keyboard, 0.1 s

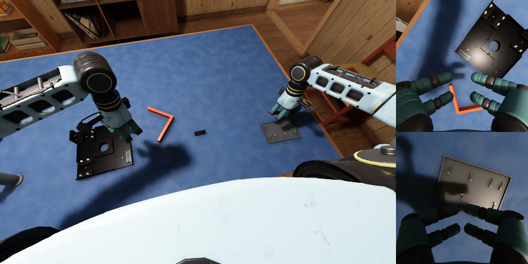R 361 562 348, 10 98 -19, -88 0 -47, 6, tips 19 -11 109, 19 11 109, -19 11 109, -19 -11 109. L -242 451 215, -12 98 -17, -81 0 59, 26, tips 19 21 109, 19 -21 109, -19 -21 109, -19 21 109. Base. Camera 1360, 0 90 44, 100 0 0

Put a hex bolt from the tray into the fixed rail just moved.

R> d5 f4 s9 e1
